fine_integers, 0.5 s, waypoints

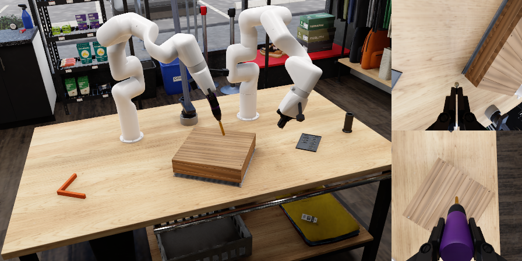R 462 4 334, 3 34 -94, 100 -4 2, 36. L 464 328 164, -11 -43 -90, -4 -90 43, 2. Camera 1753 -376 946, -85 20 -49, 26 96 -6
46248,427,33356,-20806,-20018,-3831,3610,46385,32829,16443,26921,-889,-1327,205

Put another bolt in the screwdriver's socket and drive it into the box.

47459,701,33824,-20709,-19901,-3993,0,46951,25702,17050,23968,-7195,1096,107
